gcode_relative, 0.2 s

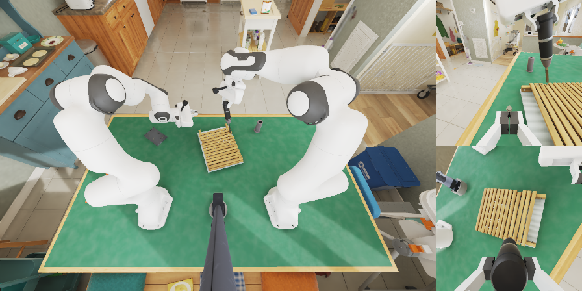R 550 -48 1029, -49 26 -83, 82 46 -34, 36. L 588 151 917, 26 -96 -14, -97 -26 0, 2. Head 0 60. Camera -93 0 1656, 50 0 -87, 0 -100 0

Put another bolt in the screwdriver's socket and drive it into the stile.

T1 G91 G1 X5.6 Y22.4 Z27.8 A1.5 B-2.0 C-0.1 S26.2
T2 G91 G1 X0.0 Y-0.1 Z0.0 A0.0 B0.0 C0.0 S0.0
